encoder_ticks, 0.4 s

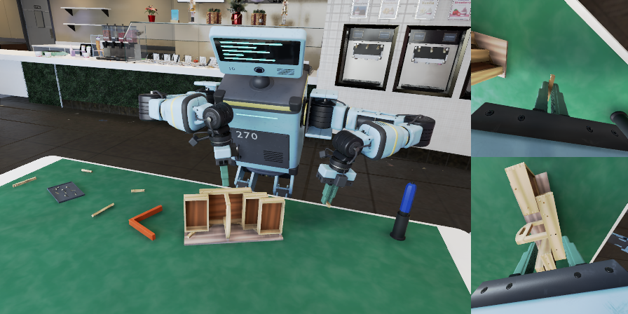R joints 127 18 -87 92 100 -89 -39, 497 -16 946, -4 11 -99, -91 -41 -1, 49. L joints 121 80 -93 133 92 -79 80, 375 308 867, 4 -17 -99, -45 88 -17, 8. Torso joints 356. Base. Camera 1344 276 1386, -89 -27 -38, -30 95 3
3495,2252,1056,3098,3189,1036,1604,49,3420,2953,990,3566,3094,1154,2961,8,356,0,0,2048

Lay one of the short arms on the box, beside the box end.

3425,2168,1154,2979,3262,1111,1615,59,3408,2902,1061,3488,3240,1308,2872,5,356,0,0,2048
